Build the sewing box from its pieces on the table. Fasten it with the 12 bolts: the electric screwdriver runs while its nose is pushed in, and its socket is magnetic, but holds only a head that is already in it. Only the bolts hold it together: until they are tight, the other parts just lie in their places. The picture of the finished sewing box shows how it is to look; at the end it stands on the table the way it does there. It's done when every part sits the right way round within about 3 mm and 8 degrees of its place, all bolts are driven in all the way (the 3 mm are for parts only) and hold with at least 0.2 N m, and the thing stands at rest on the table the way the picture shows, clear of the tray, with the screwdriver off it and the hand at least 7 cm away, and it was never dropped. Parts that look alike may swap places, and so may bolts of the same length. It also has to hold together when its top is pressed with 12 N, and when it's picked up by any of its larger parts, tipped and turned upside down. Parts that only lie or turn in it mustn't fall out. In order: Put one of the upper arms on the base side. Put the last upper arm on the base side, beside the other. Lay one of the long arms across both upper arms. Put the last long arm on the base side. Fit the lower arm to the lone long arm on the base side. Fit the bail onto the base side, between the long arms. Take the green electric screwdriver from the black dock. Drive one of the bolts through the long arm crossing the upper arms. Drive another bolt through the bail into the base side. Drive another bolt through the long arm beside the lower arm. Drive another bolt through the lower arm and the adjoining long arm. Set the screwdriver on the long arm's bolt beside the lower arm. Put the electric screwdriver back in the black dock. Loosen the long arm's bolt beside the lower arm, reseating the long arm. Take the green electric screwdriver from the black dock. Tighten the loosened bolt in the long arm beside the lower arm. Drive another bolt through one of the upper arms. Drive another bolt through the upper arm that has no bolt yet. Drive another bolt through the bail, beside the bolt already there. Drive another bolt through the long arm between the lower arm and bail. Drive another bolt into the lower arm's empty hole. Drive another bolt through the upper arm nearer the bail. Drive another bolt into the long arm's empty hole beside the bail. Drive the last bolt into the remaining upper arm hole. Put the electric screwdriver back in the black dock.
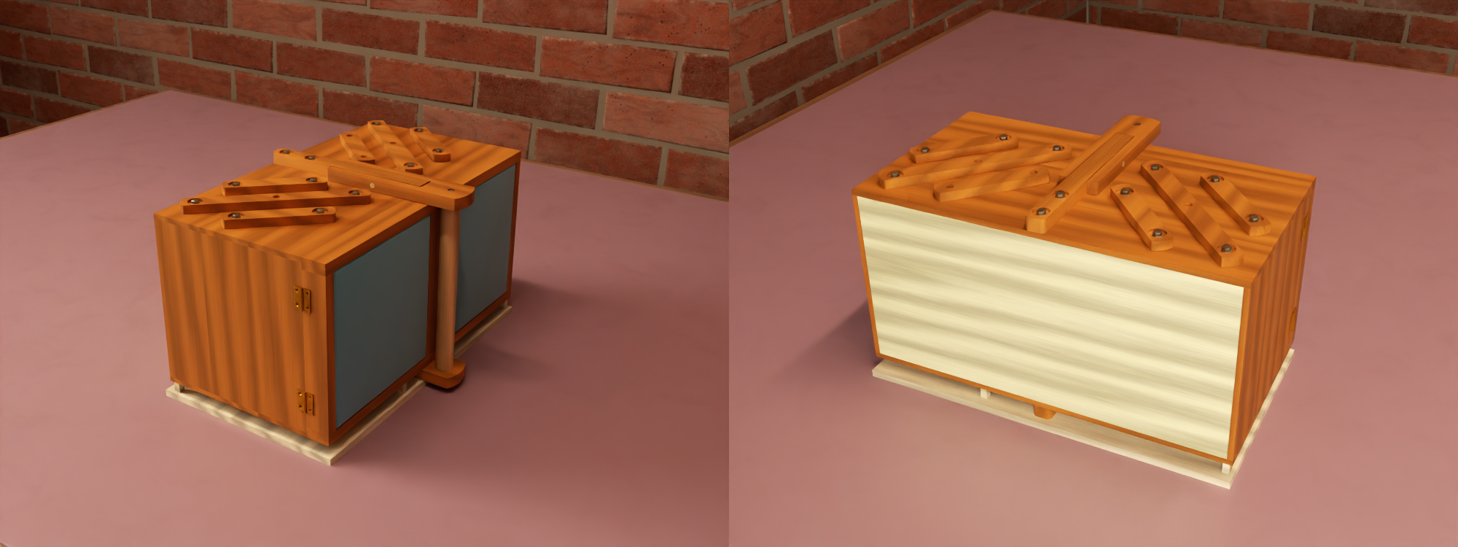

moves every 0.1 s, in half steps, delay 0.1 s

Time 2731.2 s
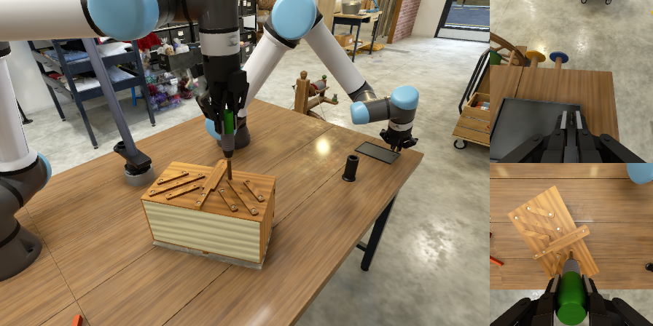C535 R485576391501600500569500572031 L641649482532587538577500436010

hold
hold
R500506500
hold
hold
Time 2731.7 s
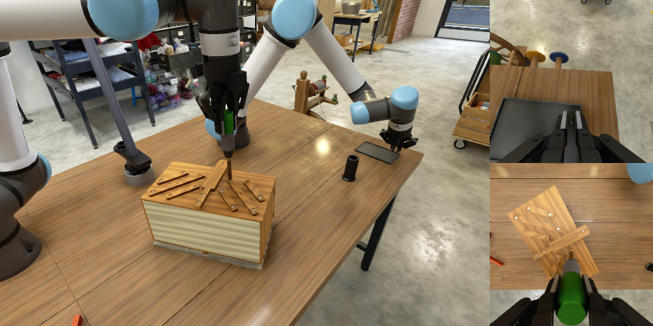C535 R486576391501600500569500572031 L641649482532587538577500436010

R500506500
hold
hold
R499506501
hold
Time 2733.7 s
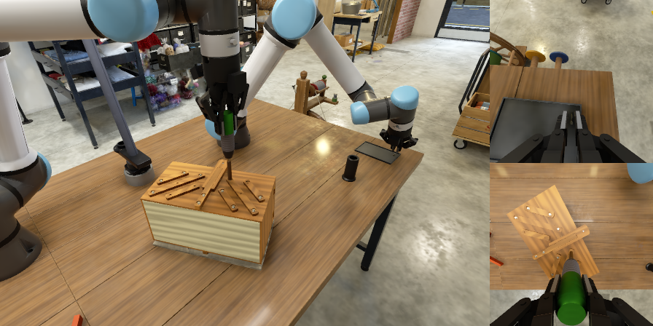C535 R485577391501600500569500572031 L641649482532587538577500436010

hold
hold
hold
hold
hold
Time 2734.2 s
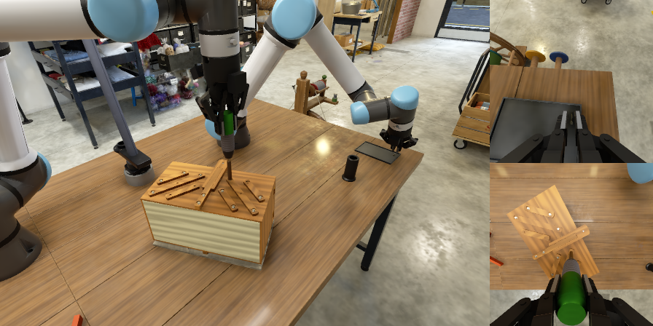C535 R485577391501600500569500572031 L641649482532587538577500436010

R500506500
hold
R500506500
hold
R500508500
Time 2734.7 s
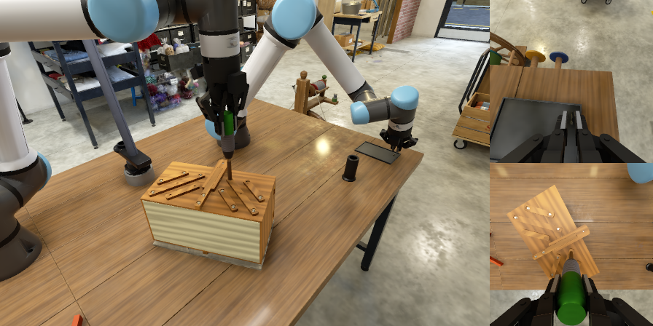C535 R485577391501600500569500572031 L641649482532587538577500436010

hold
hold
hold
hold
hold
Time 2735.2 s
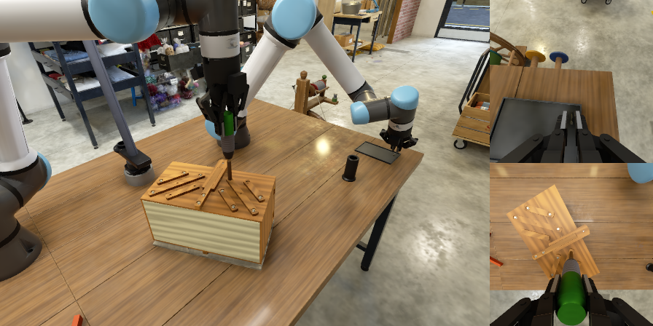C535 R485577391501600500569500572031 L641649482532587538577500436010

hold
R501506501
hold
hold
R500506500
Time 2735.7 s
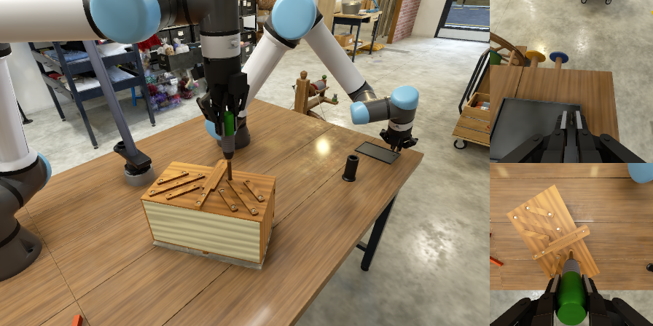C535 R486577391500600500569500572031 L641649482532587538577500436010

hold
R500506500
hold
R500506500
R500508500
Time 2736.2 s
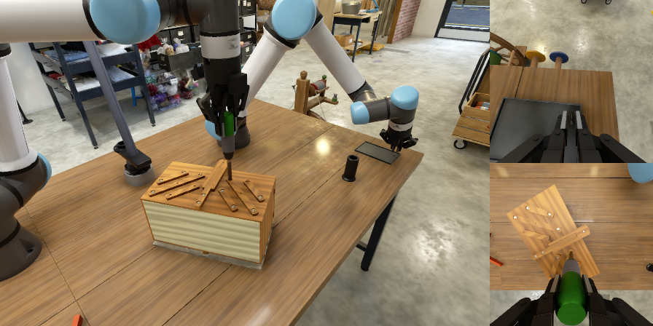C535 R486577391500600500569500572031 L641649482532587538577500436010

hold
hold
hold
hold
hold
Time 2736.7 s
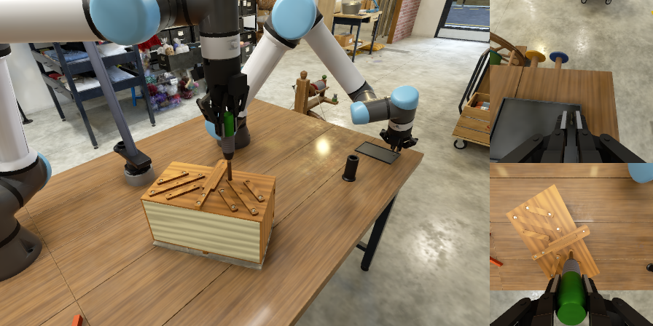C535 R486578391500600500569500572031 L641649482532587538577500436010

hold
hold
hold
R500508500
hold
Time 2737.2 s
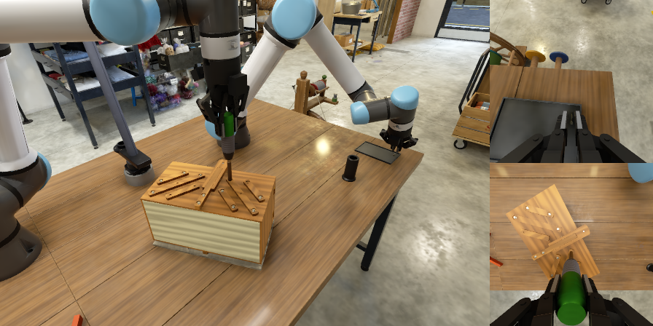C535 R486578391500600500569500572031 L641649482532587538577500436010

hold
hold
hold
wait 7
R501508499
hold
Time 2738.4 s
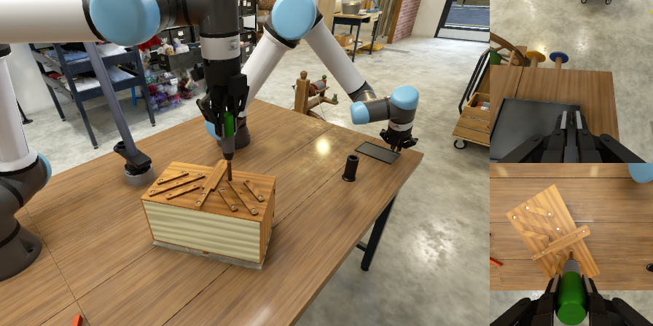C535 R486578391500600500569500573031 L641649482532587538577500436010

hold
hold
hold
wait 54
L500502500
L500506500500502500500
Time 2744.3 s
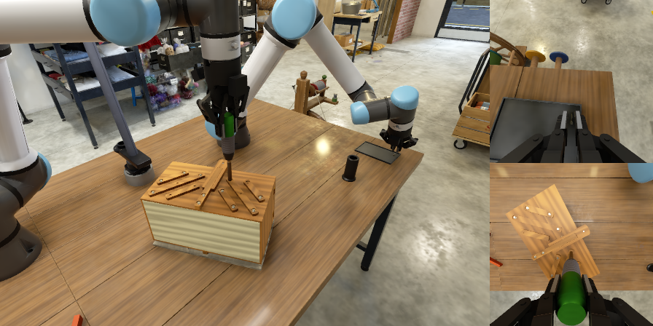C535 R486578391500600500569500572031 L641649482532587538577500436010

L501512499
L500514497500502500500
L499512499500504500500
L500508500500504500500
L499506501500506500500
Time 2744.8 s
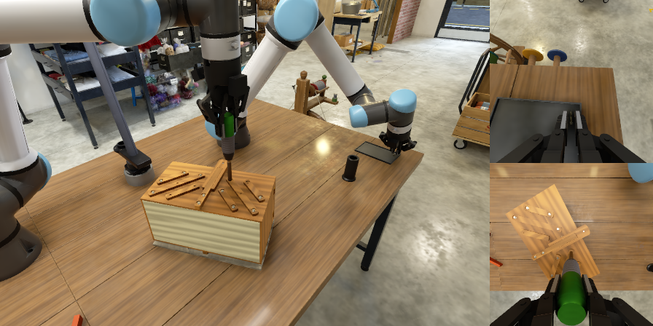C535 R486578391500600500569500572031 L641652482533587537575500434010

L496502504500510500500
L496500504500512500500
L497500503500512500500
L498502504500510500500
L500506503500508500500
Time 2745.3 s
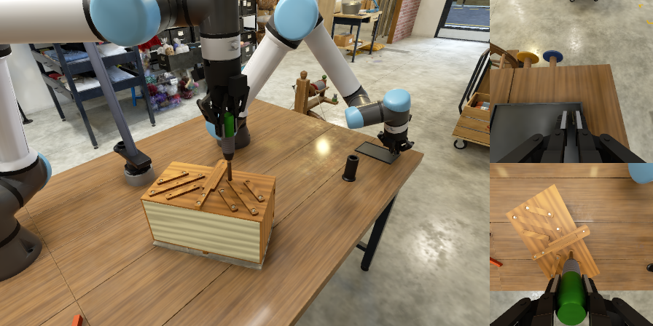C535 R486578391500600500569500572031 L640653482536587534568500427010

L500506500
hold
L500502500
L500502500500500500490
hold
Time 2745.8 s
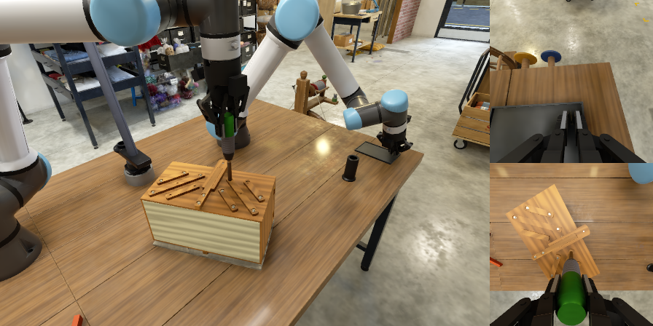C535 R486578391500600500569500572031 L640654483537587533566500425010

hold
hold
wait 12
L500498500
L500494500
L500490500500494500500
